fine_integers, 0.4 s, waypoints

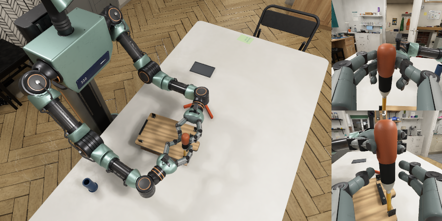R 656 -83 217, 19 98 -3, 98 -19 2, 44, tips 0 -31 145, 12 30 147, -12 30 147. L 656 -69 266, 15 -99 3, -99 -15 -2, 28, tips 0 22 144, 12 -23 146, -12 -23 146. Base. Camera 831 -444 1088, -32 46 -83, 86 51 -5
65620,-8257,21740,-13673,-11540,-13454,4391,0,-3115,14512,1151,2996,14652,-1152,2976,14658,65641,-6901,26557,12930,-11254,13476,2781,0,2177,14447,1151,-2321,14578,-1152,-2307,14571,0,0,0

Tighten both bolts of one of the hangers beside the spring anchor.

66067,-8226,21740,-13671,-11541,-13456,4399,0,-3125,14508,1152,3008,14646,-1151,2987,14651,66087,-6870,26357,12922,-11254,13483,1356,0,-976,12846,1151,269,13581,-1152,122,13630,-2,90,5
